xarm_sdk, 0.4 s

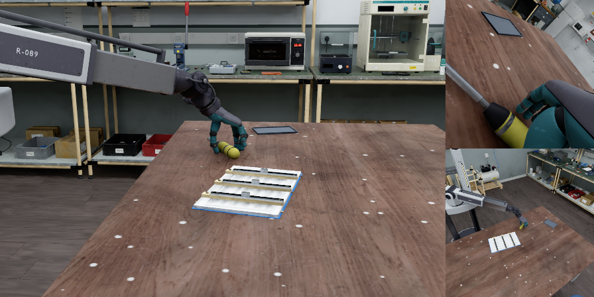R 564 611 779, 3 -3 -100, 82 57 0, 56, tips 15 11 122, 21 83 123, 4 83 123, -13 84 119, -27 85 106. Base. Camera 715 -830 1165, -11 96 -26, 99 11 0
arm.set_servo_cartesian([564.5, 611.1, 778.8, 179.8, 2.5, 124.6])
arm.set_gripper_position(515)
arm.move_thumb(15.2, 11.4, 122.1)
arm.move_index(21.0, 83.1, 122.7)
arm.move_middle(3.7, 82.5, 122.8)
arm.move_ring(-12.8, 83.6, 119.4)
arm.move_little(-27.4, 84.6, 105.6)
base.move(0.0, 0.0, 0.0)

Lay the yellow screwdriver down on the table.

arm.set_servo_cartesian([564.3, 611.0, 790.2, 179.8, 2.5, 124.6])
arm.set_gripper_position(509)
arm.move_thumb(15.3, 12.3, 122.1)
arm.move_index(21.0, 83.4, 122.7)
arm.move_middle(3.7, 82.7, 122.8)
arm.move_ring(-12.9, 83.9, 119.4)
arm.move_little(-27.5, 85.1, 105.1)
base.move(0.0, -0.1, 0.0)
